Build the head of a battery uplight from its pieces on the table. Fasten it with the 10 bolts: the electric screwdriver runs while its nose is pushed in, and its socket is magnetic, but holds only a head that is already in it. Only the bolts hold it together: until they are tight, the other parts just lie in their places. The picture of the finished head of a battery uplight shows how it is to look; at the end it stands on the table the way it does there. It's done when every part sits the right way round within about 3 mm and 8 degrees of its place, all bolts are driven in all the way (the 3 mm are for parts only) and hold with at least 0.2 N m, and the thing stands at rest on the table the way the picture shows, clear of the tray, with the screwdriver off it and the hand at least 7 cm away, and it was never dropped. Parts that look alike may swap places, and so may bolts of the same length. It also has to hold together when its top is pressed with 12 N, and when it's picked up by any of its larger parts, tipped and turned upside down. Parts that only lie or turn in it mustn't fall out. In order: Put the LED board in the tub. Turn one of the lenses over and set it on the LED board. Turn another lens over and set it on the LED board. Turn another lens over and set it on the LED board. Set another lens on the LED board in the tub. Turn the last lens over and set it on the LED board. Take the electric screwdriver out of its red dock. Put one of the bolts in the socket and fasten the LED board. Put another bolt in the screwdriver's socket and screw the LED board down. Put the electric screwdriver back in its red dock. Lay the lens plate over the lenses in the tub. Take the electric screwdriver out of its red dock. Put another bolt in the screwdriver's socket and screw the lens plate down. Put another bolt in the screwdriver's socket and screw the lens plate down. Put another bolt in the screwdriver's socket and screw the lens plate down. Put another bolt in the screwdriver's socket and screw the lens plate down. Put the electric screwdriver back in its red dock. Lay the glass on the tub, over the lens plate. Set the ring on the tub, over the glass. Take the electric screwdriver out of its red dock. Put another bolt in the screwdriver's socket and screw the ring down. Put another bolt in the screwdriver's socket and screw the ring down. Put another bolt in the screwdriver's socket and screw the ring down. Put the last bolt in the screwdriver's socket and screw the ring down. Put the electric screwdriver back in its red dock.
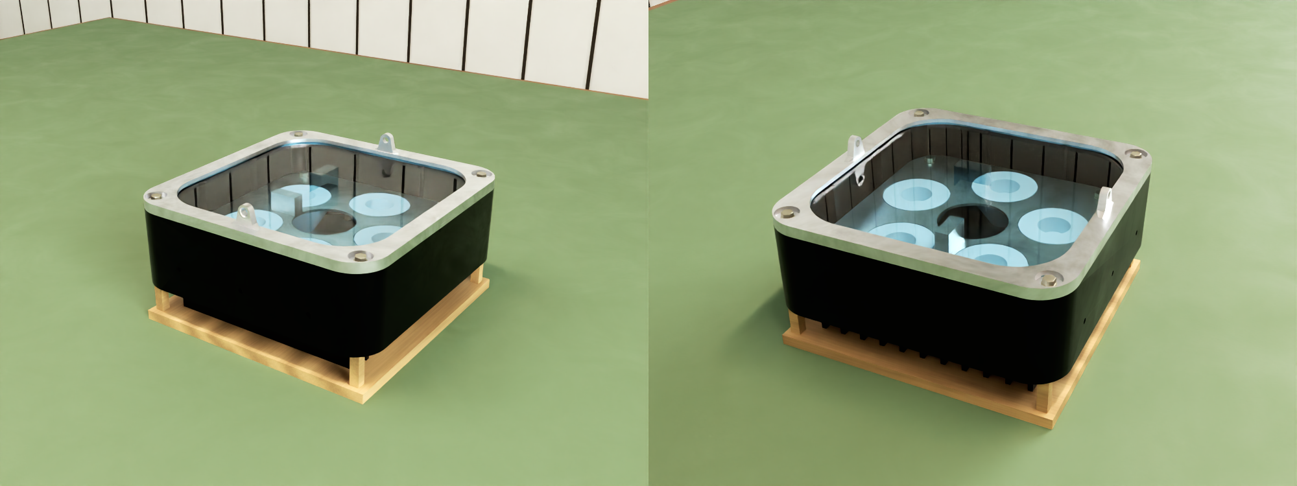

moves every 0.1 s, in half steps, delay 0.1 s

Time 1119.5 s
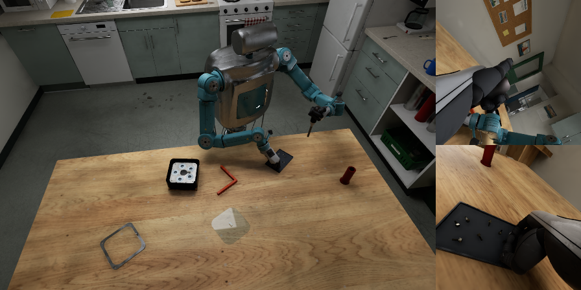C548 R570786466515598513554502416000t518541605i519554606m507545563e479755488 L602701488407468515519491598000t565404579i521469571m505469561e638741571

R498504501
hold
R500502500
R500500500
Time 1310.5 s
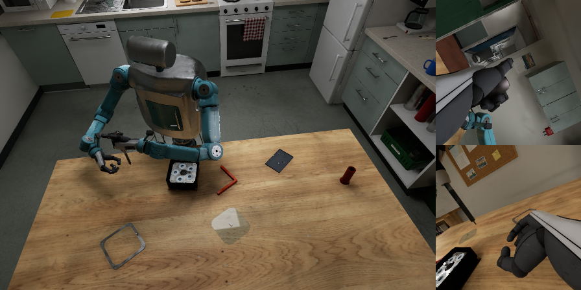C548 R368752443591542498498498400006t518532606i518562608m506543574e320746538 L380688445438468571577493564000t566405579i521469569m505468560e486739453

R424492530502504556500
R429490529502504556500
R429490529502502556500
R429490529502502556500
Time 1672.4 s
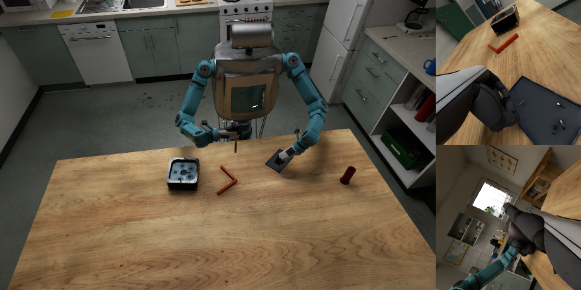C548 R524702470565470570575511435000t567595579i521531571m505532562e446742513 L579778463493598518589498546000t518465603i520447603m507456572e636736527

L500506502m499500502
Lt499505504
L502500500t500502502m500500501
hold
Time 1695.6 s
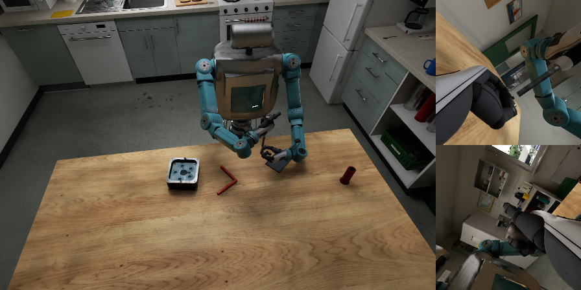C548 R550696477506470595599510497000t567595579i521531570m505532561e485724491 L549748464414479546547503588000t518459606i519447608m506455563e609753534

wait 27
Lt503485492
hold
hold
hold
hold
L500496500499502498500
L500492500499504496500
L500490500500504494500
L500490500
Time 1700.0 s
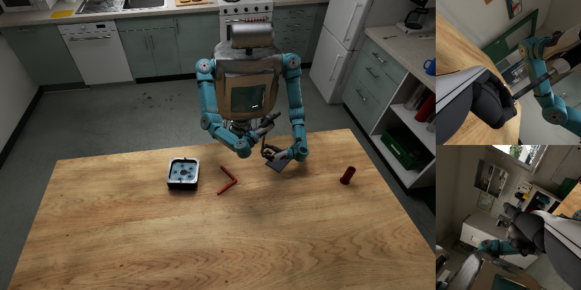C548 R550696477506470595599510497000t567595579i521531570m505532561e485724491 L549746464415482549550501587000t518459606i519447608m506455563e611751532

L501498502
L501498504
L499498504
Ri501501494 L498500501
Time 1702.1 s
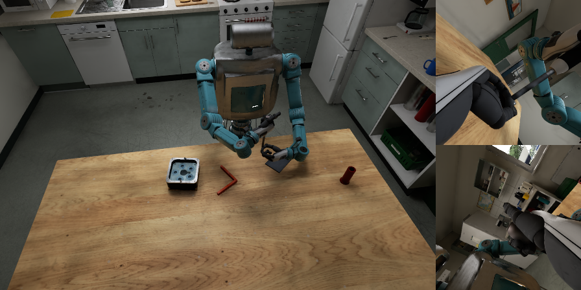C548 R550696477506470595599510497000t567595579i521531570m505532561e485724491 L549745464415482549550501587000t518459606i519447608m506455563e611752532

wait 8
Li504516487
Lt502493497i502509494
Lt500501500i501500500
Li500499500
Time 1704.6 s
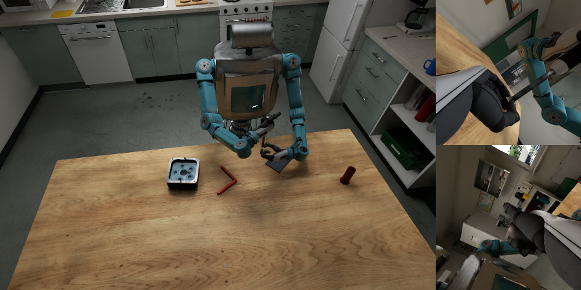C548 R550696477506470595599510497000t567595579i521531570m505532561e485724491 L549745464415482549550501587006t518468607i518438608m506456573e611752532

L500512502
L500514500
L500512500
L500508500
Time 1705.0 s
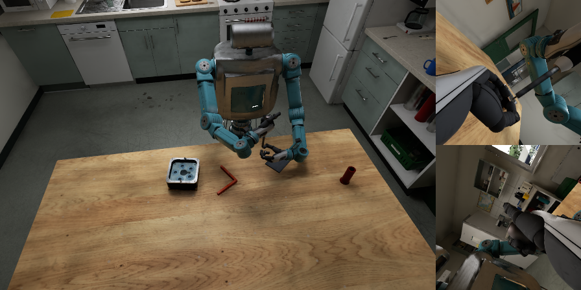C548 R550696477506470595599510497000t567595579i521531570m505532561e485724491 L549748464415482549550501587006t518468607i518438608m506456574e610752532

L500506500
hold
hold
hold
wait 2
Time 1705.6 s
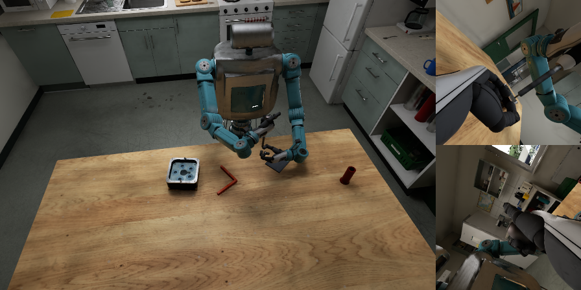C548 R550696477506470595599510497000t567595579i521531570m505532561e485724491 L549749464415482549550501587006t518468607i518438608m506456574e610752532

hold
hold
hold
hold
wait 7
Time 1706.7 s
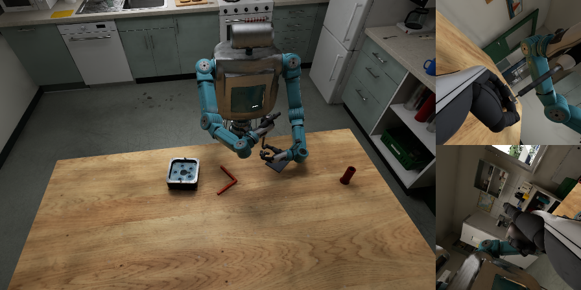C548 R550696477506470595599510497000t567595579i521531570m505532561e485724491 L549749464415482549550501587006t518468607i518438608m506456574e610752532

hold
hold
hold
hold
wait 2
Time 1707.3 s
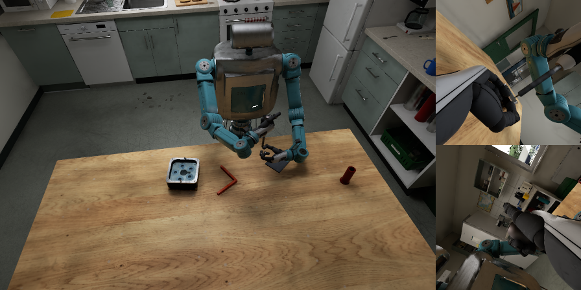C548 R550696477506470595599510497000t567595579i521531570m505532561e485724491 L549749464415482549550501587006t518468607i518438608m506456574e610752532

hold
hold
hold
hold
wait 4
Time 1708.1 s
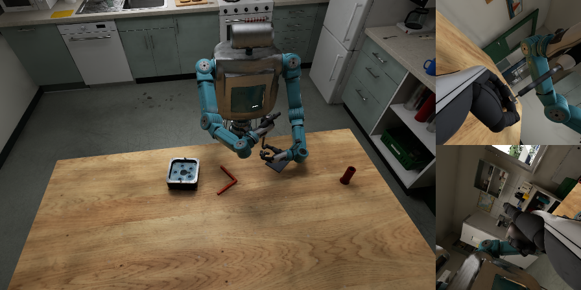C548 R550696477506470595599510497000t567595579i521531570m505532561e485724491 L549749464415482549550501587006t518468607i518438608m506456574e610752532

hold
hold
hold
hold
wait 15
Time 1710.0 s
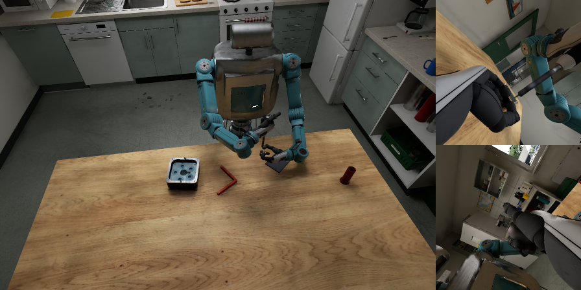C548 R550696477506470595599510497000t567595579i521531570m505532561e485724491 L549749464415482549550501587006t518468607i518438608m506456574e610752532

hold
hold
hold
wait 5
R500494500 L500502500
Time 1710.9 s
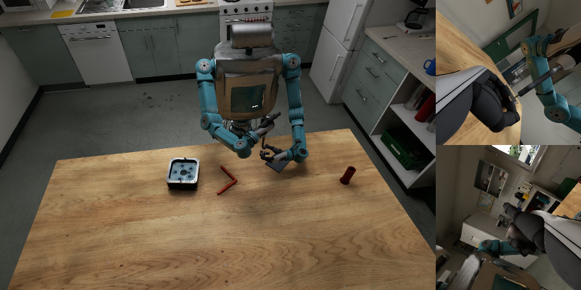C548 R550696477506470595599510497000t567595579i521531570m505532561e485724491 L549749464415482549550501587006t518468607i518438608m506456574e610752532

R500486500 L500506500
R500474500 L502510500499500498500
R498466500 L506516501
R484470498498508500500 L522514504493496488500
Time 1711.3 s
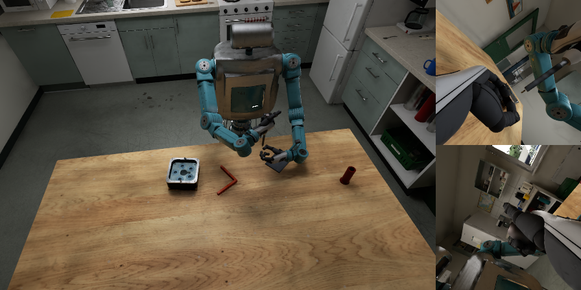C548 R550693477506470595599510497000t567595579i521531570m505532561e485723490 L549751464415483549550501587006t518468607i518438608m506456574e610752532

R466482495500520500500e440522507 L540506506486494474500
R444494494500536500500 L560498509481490462500
R430500492500548500500 L571492512477488453500
R420502492500552500500 L578488516476488448500
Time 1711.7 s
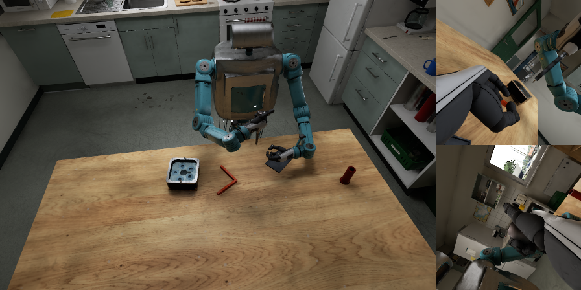C548 R542689476524470592597510478000t567595579i521531570m505532561e474728492 L559753465411508544545501590006t518468607i518438608m506456574e619751535

R416504491498554501500 L580486517476488448500
R414504490498556501500 L581488515479488447500
R413504492500554500500 L581490515481488446500
R413504492500554500500 L579490514481488446500
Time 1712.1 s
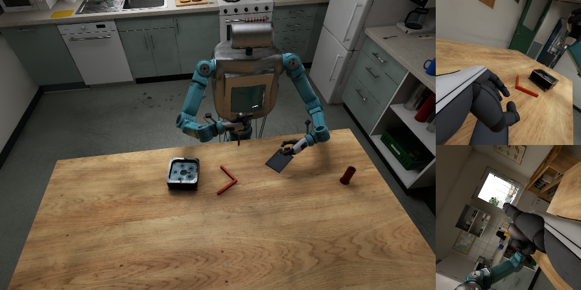C548 R525690473560471574579511440000t567595579i521531570m505532561e449737506 L577752468419549531536501593006t518468607i518438608m506456574e637745543

R415504493500554500500 L575490513481488446500
R415504495500554500500 L573490513483488446500
R417504493500552500500 L573490513485488445500
R421512494498542500500e449494586 L575492515487488445500
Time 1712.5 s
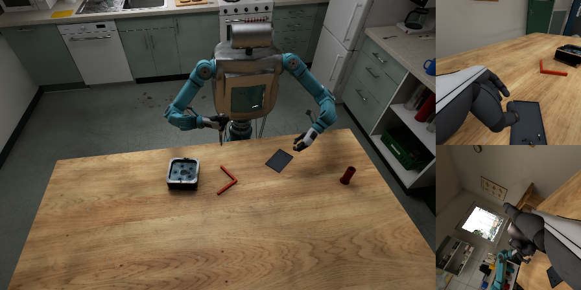C548 R508691471585471543548511413000t567595579i521531570m505532561e430739526 L595751470444582515527501596006t518468607i518438608m506456574e652735550

R423524493498530500500 L574492517487488445500
R426538491500516500500 L571496514490488444500
R428548492500506500500 L567498511491488446500
R432556491 L553498510494492457500
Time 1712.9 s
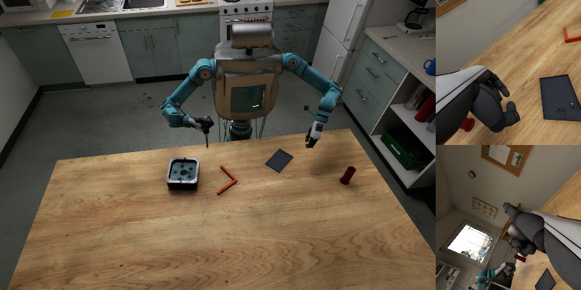C548 R491698469592471526530511405000t567595579i521531570m505532561e423739542 L612751472482598503518501598006t518468607i518438608m506456574e660725555

R438556490 L535498509497494472500
R453554492 L517498504498496485500
R470552494 L508500502
R486538497 L502500500
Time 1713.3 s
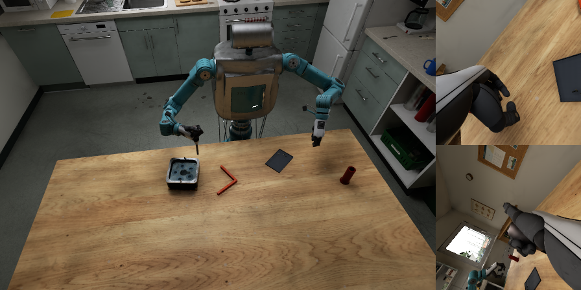C548 R479709467592471525529511405000t567595579i521531570m505532561e425743547 L619750473500600499514501599006t518468607i518438608m506456574e663721556

R499524498
R502512499
hold
hold
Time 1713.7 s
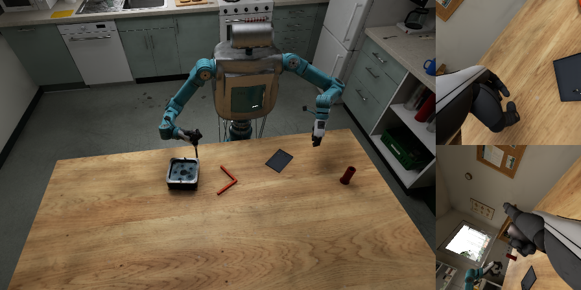C548 R478714467592471526530510405000t567595579i521531570m505532561e427745547 L620750473500600499514501599006t518468607i518438608m506456574e663721556

hold
hold
hold
hold
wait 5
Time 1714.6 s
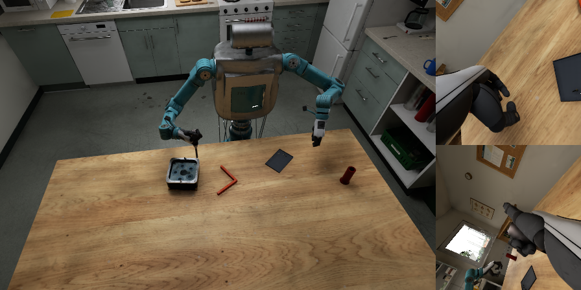C548 R478714467592471526530510405000t567595579i521531570m505532561e427745547 L620750473500600499514501599006t518468607i518438608m506456574e663721556

hold
hold
hold
hold
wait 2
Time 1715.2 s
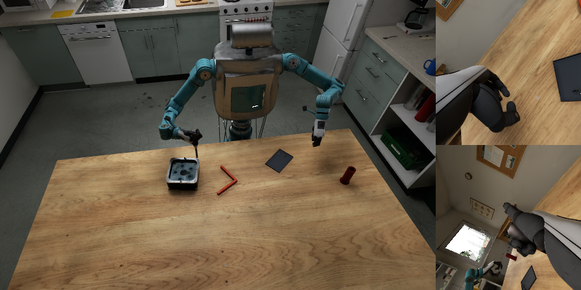C548 R478714467592471526530510405000t567595579i521531570m505532561e427745547 L620750473500600499514501599006t518468607i518438608m506456574e663721556

hold
hold
hold
hold
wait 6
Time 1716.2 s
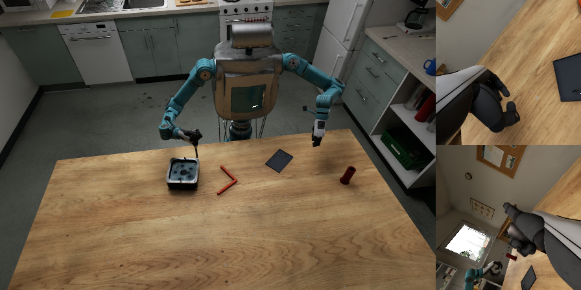C548 R478714467592471526530510405000t567595579i521531570m505532561e427745547 L620750473500600499514501599006t518468607i518438608m506456574e663721556

hold
hold
hold
hold
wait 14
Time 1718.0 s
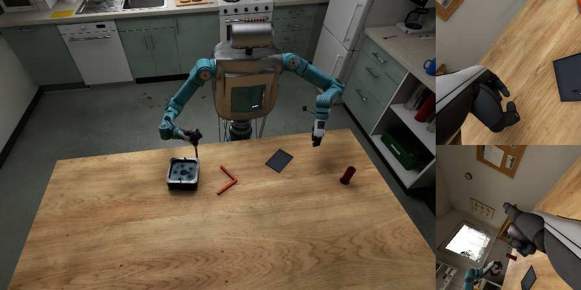C548 R478714467592471526530510405000t567595579i521531570m505532561e427745547 L620750473500600499514501599006t518468607i518438608m506456574e663721556

hold
hold
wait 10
R500502500
R500506498
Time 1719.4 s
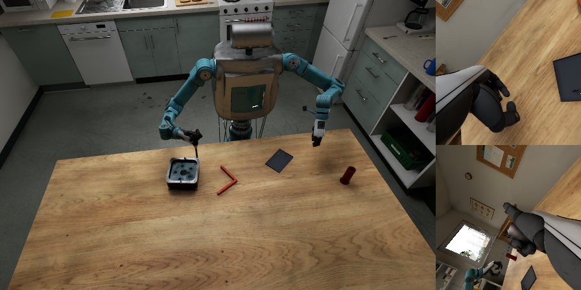C548 R478714467592471526530510405000t567595579i521531570m505532561e427745547 L620750473500600499514501599006t518468607i518438608m506456574e663721556

R503508497
R503506495
R501506496
hold
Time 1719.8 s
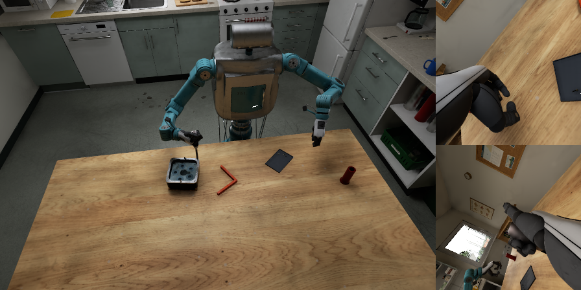C548 R479716466592471526530510405000t567595579i521531570m505532561e428745547 L620750473500600499514501599006t518468607i518438608m506456574e663721556

R500502500
hold
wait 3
R498502501
hold
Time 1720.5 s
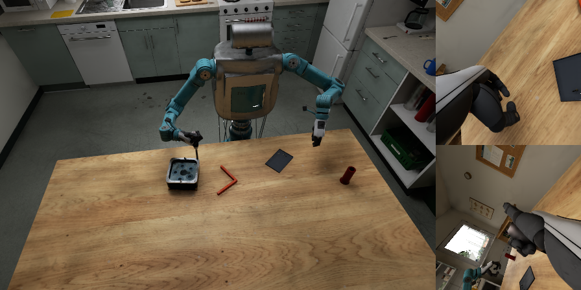C548 R479716466592471526530510405000t567595579i521531570m505532561e428745546 L620750474500600499514501599006t518468607i518438608m506456574e663721556

R498502500
R499502498502500500500
hold
R500504500
hold
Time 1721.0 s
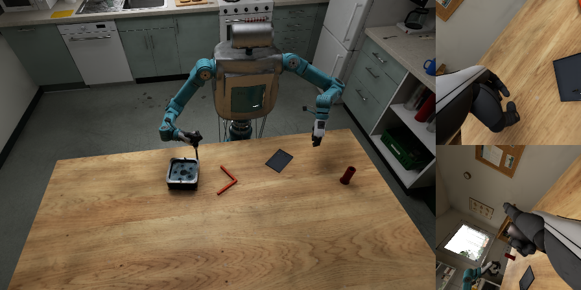C548 R479716466592471526530511405000t567595579i521531570m505532561e428745546 L620750474500600499514501599006t518468607i518438608m506456574e663721556

R500504500
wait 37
R498500500
R498498500
R498496500
R500490500
